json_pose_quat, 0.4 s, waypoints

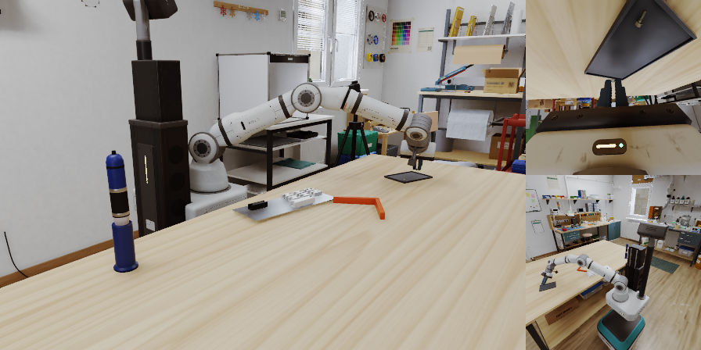R 533 -604 802, 66 18 -73, -25 97 1, 6. Base. Camera -945 -1079 1147, 75 61 -25, 63 -78 0
{"arm": {"position": [0.533, -0.604, 0.802], "rotation": [0.363, -0.115, 0.923, 0.053], "gripper": 0.006}, "base": [0.000, 0.000, 0.000]}

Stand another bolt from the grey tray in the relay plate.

{"arm": {"position": [0.392, -0.551, 0.812], "rotation": [0.243, -0.042, 0.968, 0.054], "gripper": 0.000}}
